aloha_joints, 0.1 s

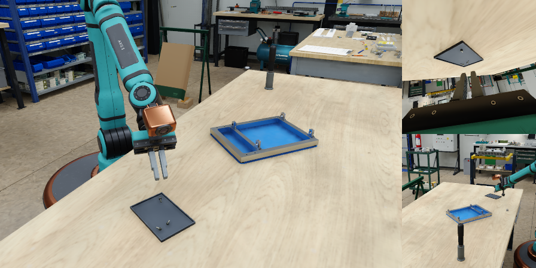R joints 41 -8 131 -66 11 73, 502 -436 79, 48 -64 -60, 80 60 0, 10. Base. Camera 812 -1023 518, -29 85 -44, 94 33 0
[0.719, -0.145, 2.291, -1.143, 0.187, 1.268, 0.09, 0.000, 0.000, 0.000]

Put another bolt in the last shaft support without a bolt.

[0.719, -0.137, 2.305, -1.336, 0.197, 1.476, 0.09, 0.000, 0.000, 0.000]
